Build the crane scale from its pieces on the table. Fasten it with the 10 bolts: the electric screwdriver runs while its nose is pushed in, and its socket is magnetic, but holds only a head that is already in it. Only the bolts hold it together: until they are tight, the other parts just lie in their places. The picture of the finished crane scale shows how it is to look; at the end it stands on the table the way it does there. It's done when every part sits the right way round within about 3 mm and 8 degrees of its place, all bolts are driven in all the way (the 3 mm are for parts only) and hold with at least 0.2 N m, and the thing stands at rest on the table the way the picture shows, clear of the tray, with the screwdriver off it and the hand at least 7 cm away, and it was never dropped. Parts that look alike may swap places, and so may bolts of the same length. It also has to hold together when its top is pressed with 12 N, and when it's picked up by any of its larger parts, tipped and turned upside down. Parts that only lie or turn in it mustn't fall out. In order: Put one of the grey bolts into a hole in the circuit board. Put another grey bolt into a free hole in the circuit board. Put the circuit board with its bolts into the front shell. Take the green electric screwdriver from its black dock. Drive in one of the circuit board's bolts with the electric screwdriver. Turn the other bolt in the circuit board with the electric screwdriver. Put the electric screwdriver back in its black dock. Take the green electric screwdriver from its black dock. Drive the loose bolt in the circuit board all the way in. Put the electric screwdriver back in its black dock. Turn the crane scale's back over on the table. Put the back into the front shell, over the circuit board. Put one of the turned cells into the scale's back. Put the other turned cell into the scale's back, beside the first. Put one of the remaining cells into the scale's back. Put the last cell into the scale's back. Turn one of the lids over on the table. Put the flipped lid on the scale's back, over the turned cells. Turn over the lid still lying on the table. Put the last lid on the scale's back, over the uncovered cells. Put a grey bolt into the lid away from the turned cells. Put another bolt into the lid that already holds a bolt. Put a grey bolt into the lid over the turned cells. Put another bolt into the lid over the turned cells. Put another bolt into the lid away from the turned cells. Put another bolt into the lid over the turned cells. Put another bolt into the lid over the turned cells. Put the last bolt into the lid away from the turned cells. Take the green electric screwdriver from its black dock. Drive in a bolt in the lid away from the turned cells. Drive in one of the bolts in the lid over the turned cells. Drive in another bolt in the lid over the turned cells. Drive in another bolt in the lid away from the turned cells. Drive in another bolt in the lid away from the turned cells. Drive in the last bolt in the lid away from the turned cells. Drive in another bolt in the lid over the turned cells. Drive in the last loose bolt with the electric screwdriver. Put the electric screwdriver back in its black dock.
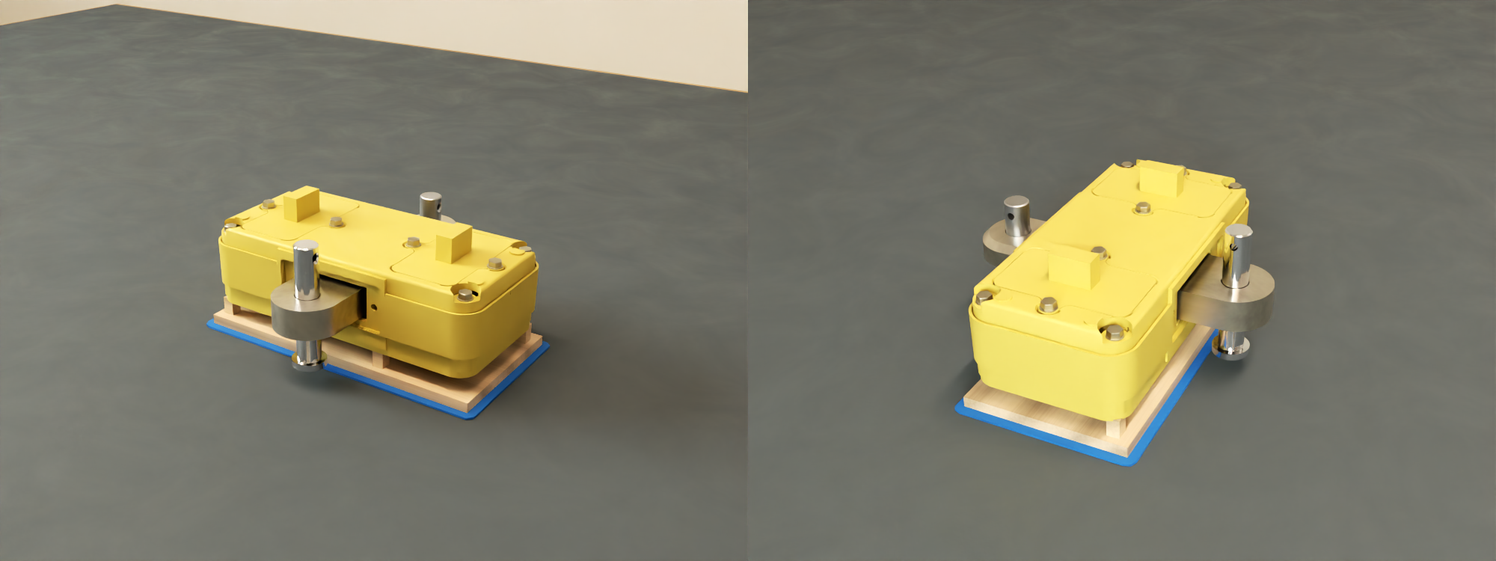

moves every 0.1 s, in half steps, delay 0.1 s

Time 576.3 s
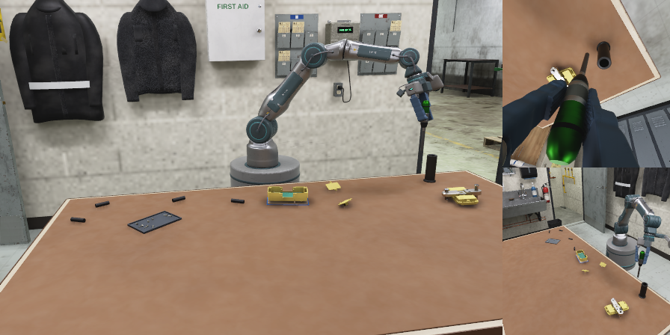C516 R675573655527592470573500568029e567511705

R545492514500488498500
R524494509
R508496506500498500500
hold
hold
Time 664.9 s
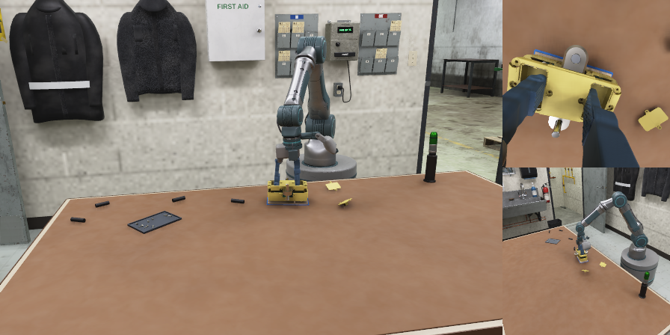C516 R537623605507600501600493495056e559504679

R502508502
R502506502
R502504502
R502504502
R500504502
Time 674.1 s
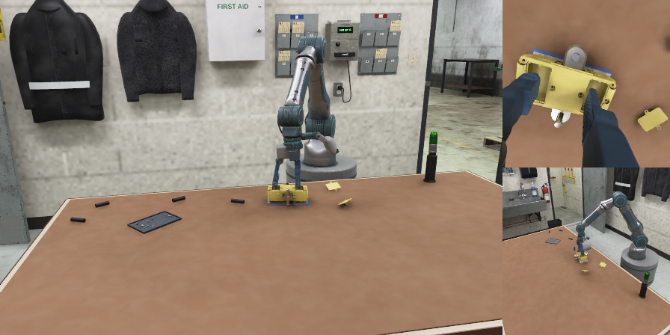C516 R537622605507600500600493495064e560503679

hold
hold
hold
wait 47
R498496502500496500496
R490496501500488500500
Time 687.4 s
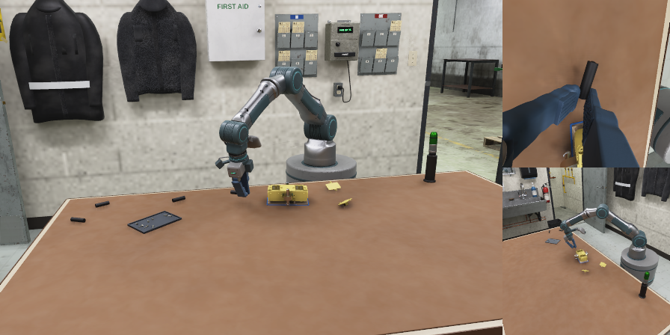C516 R490628604511595530532469589011e532531658

R520452495490522492500
R534456494485536485500
R548468494479550481500
R560478495473562479500
R566484493473568475500
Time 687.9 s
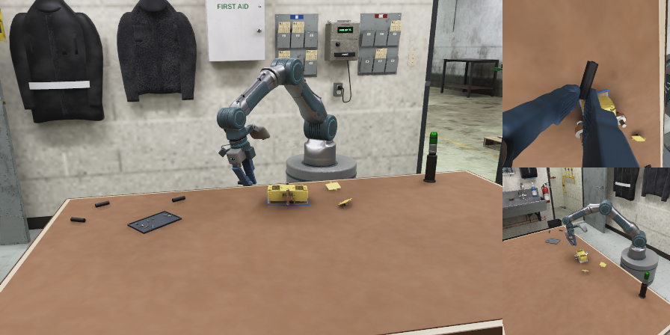C516 R499619602527596511555475580011e534523666

R565484491477572475500
R559484489481572475500
R555484489483572475500
R548488492485566475500
R540494496489556479500
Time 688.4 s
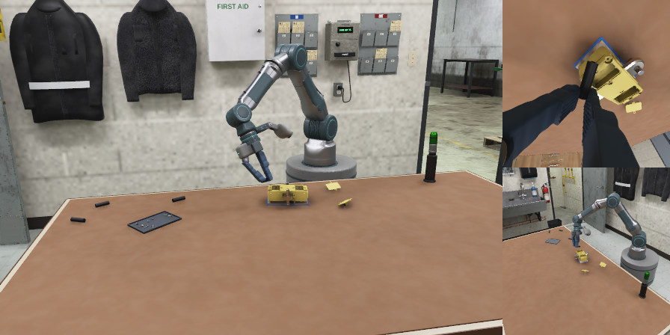C516 R514615599541587472588471536011e539510680

R528500499493542486500
R518502501496526492500
R512502501498512496500
R506500500
hold
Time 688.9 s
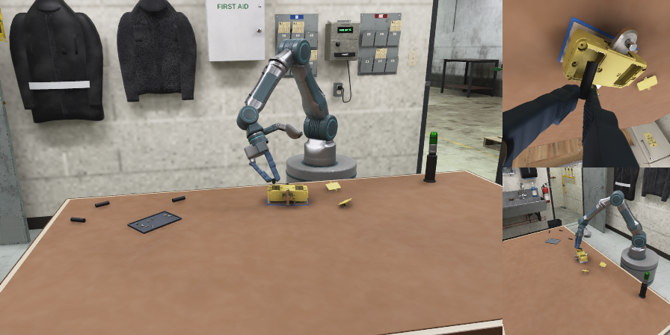C516 R519616599539582457592463513011e543505685

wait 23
R502500502
R502502504
R502506504498500502500
R502512504
R502514504
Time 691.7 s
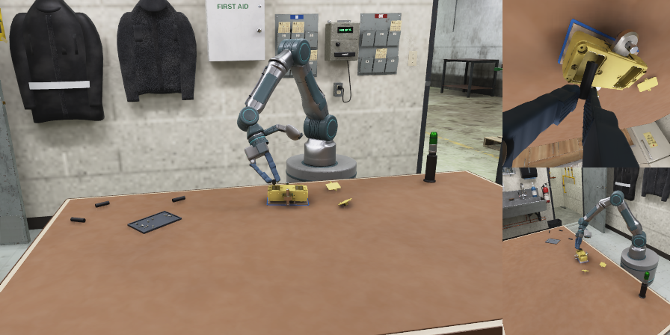C516 R520617599538582457592464514011e543506685

R502510504
R502504502
hold
hold
hold
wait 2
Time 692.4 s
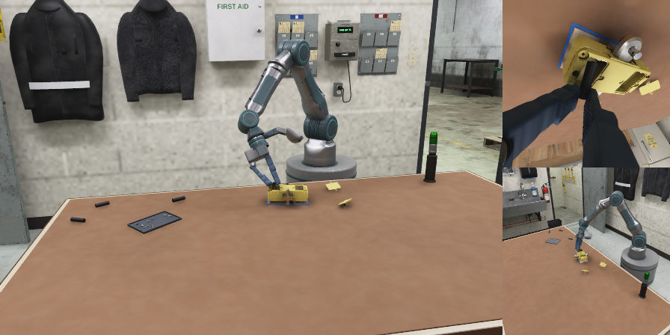C516 R520620600538582457592464514011e542506684

R502500502
R502504500
R502506500
R502506500
R502506500
R502504500
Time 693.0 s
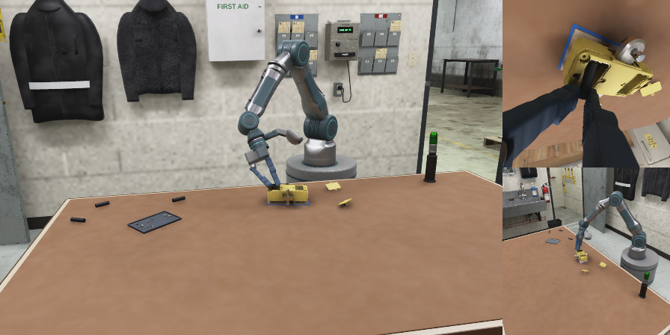C516 R520621599538582457592464514011e541507684

R502502500
R502502502
hold
R502498502
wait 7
R502496502
hold
R500496504
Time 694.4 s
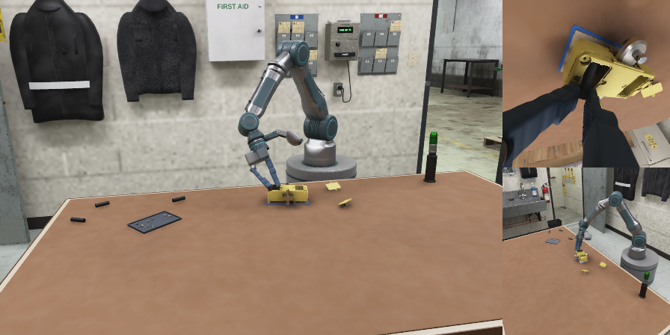C516 R520622600538582457592464514011e541507683

R500496504
R500496504
R502496504
R502498504
R504498504
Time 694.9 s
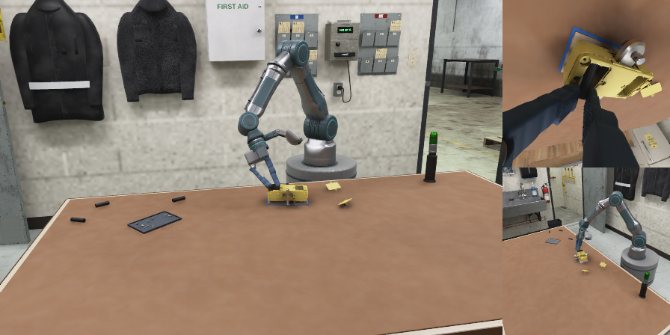C516 R519622600538581457592464514011e541507684

hold
R502498502
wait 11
R502496502500500500515
R502496502500500500511
hold
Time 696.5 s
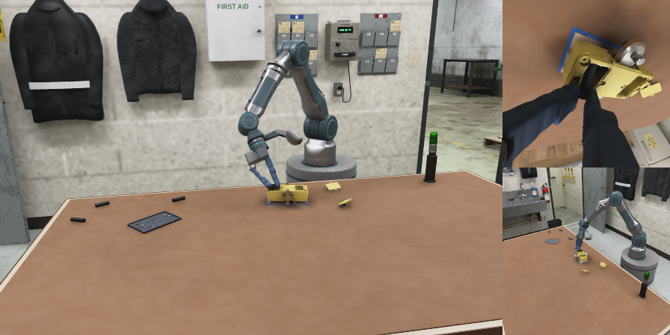C516 R520622600538581457592464514018e541507684

R500500500
hold
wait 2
R502498500
R502494500
R500484500
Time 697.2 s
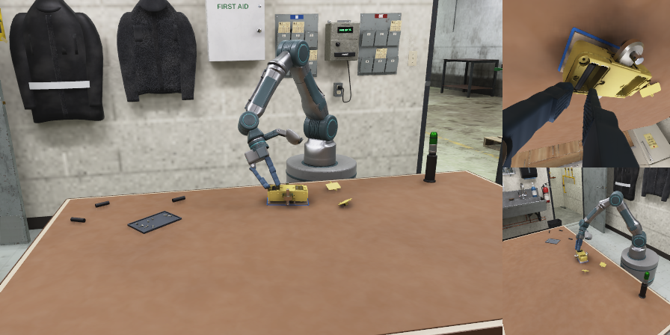C516 R520621600538582457592464514021e541507684

R498470500
R498464500
R496466502
R496478502
hold
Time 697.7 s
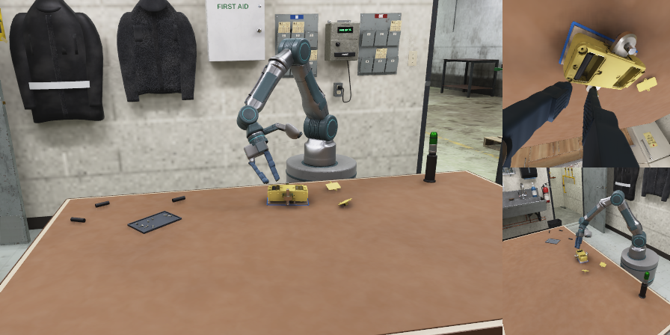C516 R519615600538582457592464514022e543505686

hold
hold
hold
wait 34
B502496500
B506489500
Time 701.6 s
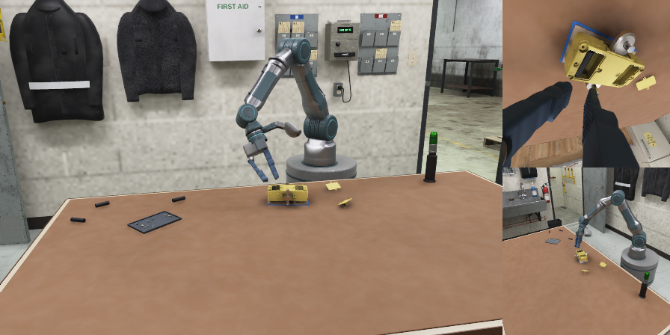C516 R518614600538582457592464514022e543505687

R500498500 B511480500
B515473500
B519465500
B523458500
B527452500
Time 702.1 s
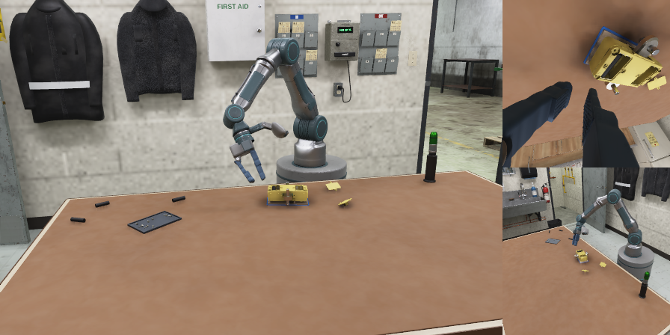C516 R506614598538582457592464514022e531505685

B529447499
B531443499
B533440500
B535437500
B535436500
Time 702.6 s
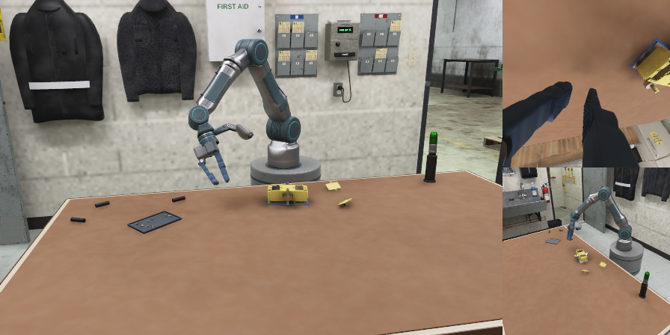C516 R471614593538582457592464513022e499505680

B535436499
B534438499
B533440500
B531444500
B529448500
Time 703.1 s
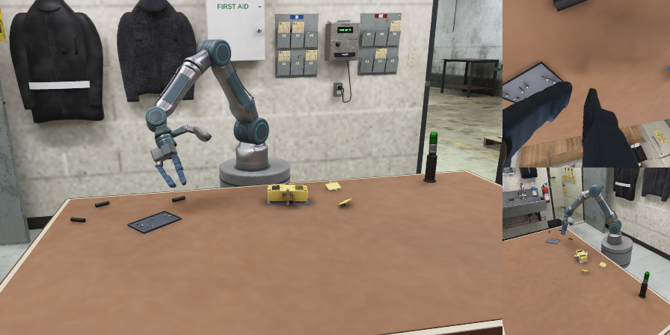C516 R434614588538581457592464513022e462505675

B526453499
B522459500
B518466500
B514474500
B510482500
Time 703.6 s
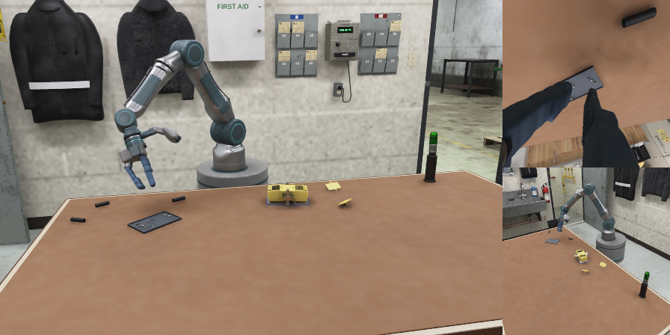C516 R409614585538581457592464513022e436504672

B505490500
hold
hold
hold
hold
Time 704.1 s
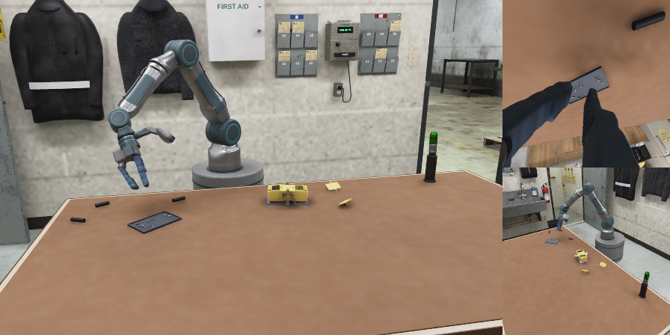C516 R405614585538582456592464513022e430504671

hold
hold
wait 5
R504498504500496502500
R509500510500488506500
R517502519499474514500
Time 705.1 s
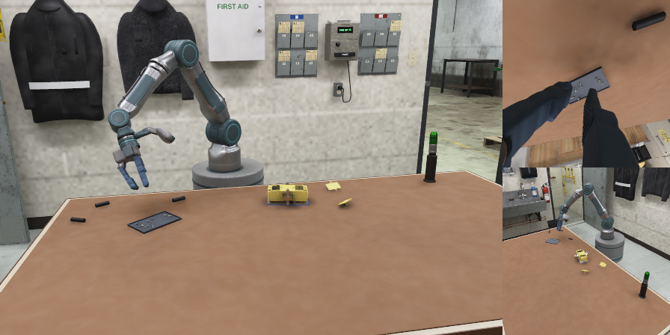C516 R405614585538582457592464514022e430505671

R526506531499456524500
R534508542496440530500
R536512550498430534500
R537514552498426536500
R537514552498424534500
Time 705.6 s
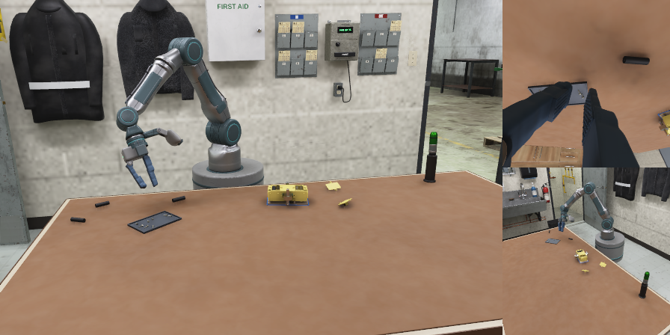C516 R411617594536589471583484553022e435502673

R537512552498424532500
R536508550498422530500
R536508548499422528500
R538510546501422528500
R538512546501422526500
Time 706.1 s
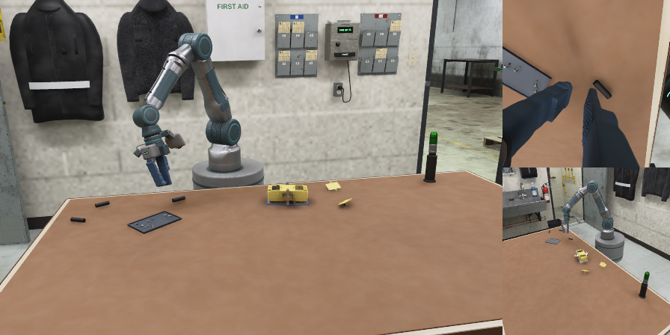C516 R420620607523597489530504595022e444498677

R536510548501420524500
R534508546501422522500
R530506544503428520500
R526506535503440516500
R519502525501458510500
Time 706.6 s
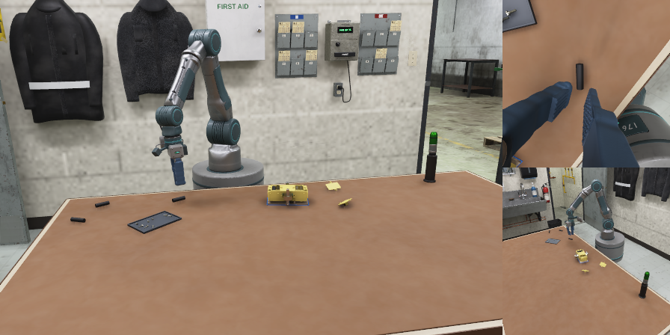C516 R429623618506600499459503591022e453494683

R511500515500476506500
hold
hold
hold
hold
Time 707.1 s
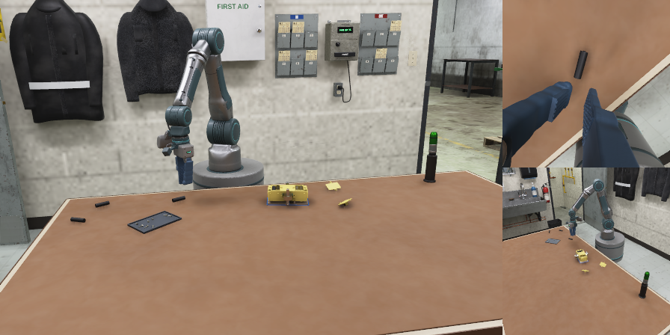C516 R431624621500600500441500581022e455493686

hold
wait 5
R500504500504498502500
R498514496508498506500
R499526490511498511500
R499534486517498513500
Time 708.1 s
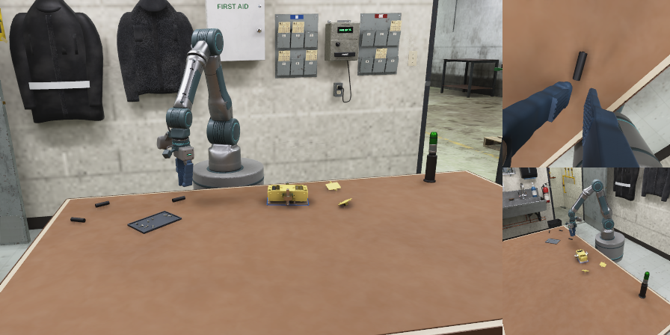C516 R431626621498600504440495580022e455494683

R499538488515498513500
R500536492510498508500
R502528500
R500520500
R500510502
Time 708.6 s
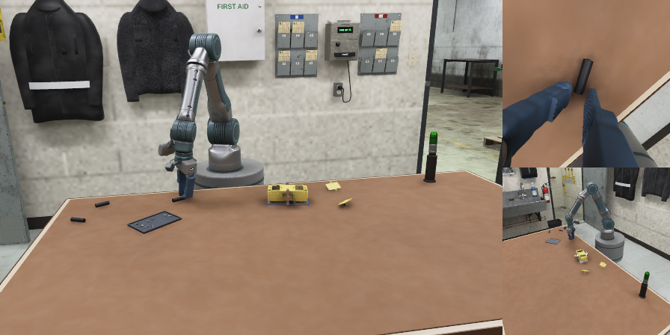C516 R431635618490599513440483578022e454499670

hold
hold
hold
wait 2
R500502500
R500504500
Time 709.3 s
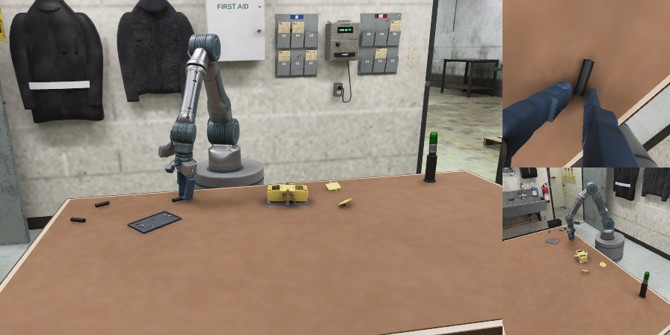C516 R431636618490599513440484578022e453500669

R500506502
R500504502
R502504504
R500498502
hold
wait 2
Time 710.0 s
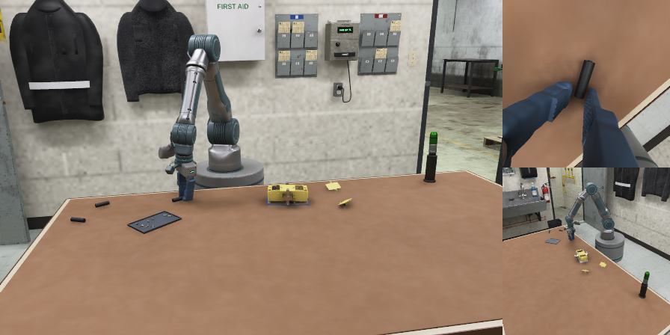C516 R431637618490599513440484578022e453500668

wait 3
R502498502500500500494
R502498500504500502500
R502498500510500507491
R502498498513500511500
R502498498513500511493
R500498500512500509500
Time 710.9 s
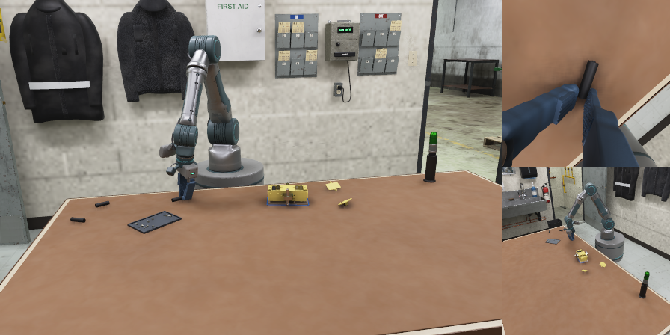C516 R431637618486597519441477577013e454501665

R500498500508500506500
R500498500504500504500
hold
hold
hold
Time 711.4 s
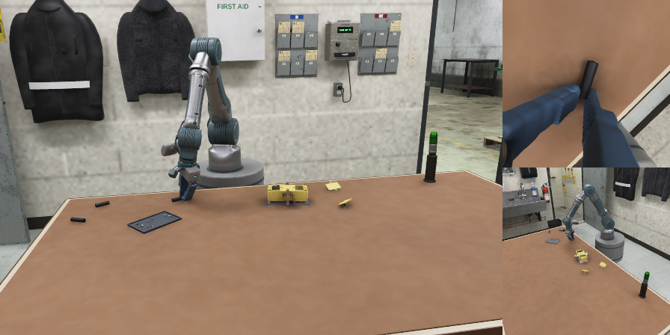C516 R431637617481595525442469575011e455503662

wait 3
R500498502
R500494502
R500486502
R500470504
R500462504
R502466502
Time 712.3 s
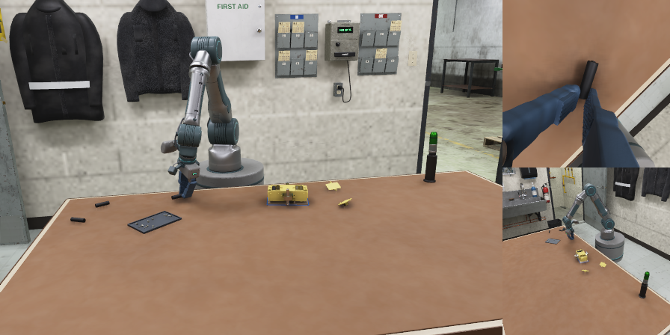C516 R431635618481595525442469575011e456502664

R502476500
hold
hold
hold
hold
hold
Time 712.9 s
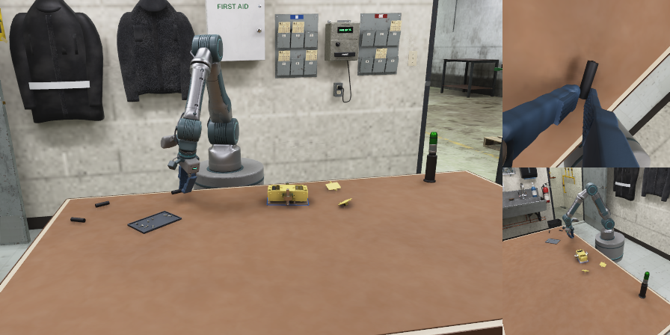C516 R431630618481595525442469575011e456500667

hold
R500494500
R500482500
R504470500502498500500
R516458501502494498500
R536456500506490498500
R564464501510484497500
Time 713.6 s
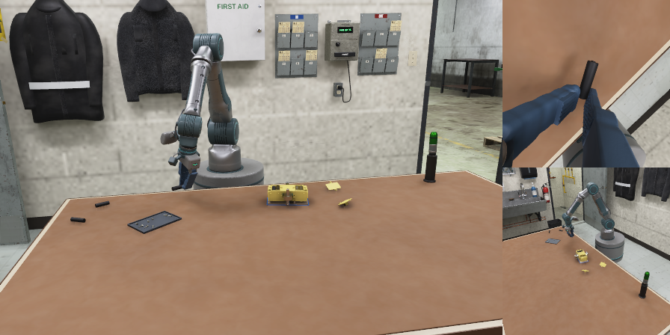C516 R432625617481595525441468574011e457499670

R586476498512478497500
R602482497514472495500
R608486494516472495500
R609488492516472493500
R604490493516472493500
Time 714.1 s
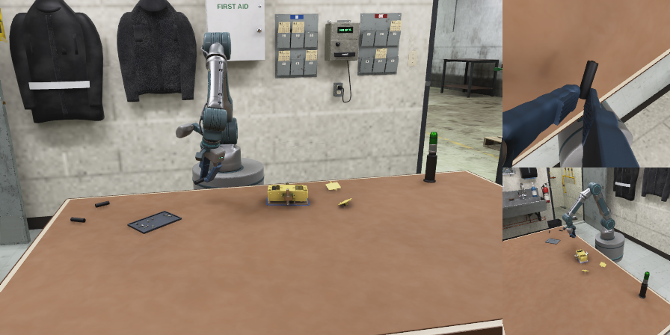C516 R455618616477592532426462556011e467499670

R604490497516472493500
R606492497516472493500
R604492495516472495500
R600492495518470495500
R600492497518470493500
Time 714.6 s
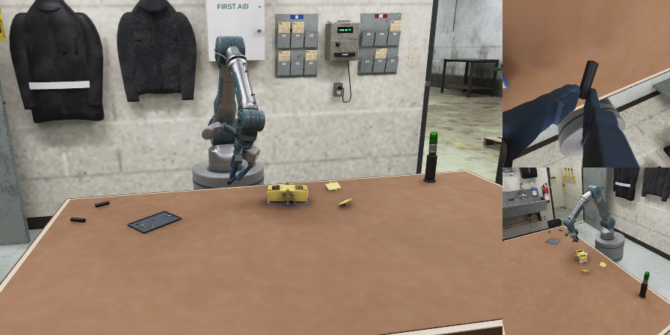C516 R482616614471588538413459529011e479503663

R602494499518472493500
R602494495518472495500
R597494491516472495500
R584498494514476495500
R566502499512482497500
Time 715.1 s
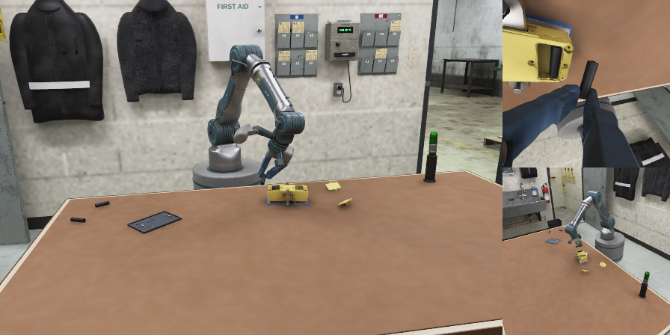C516 R506614613464583543408460501011e494511656

R540506502506490498500
R518506501502496498500
hold
hold
R500498502500500500500
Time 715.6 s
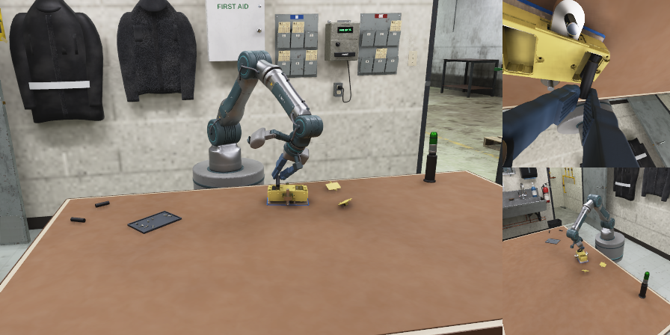C516 R518616612461580545408462487011e501516653

hold
hold
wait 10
R498500504
R498504506500500498500
R498510508
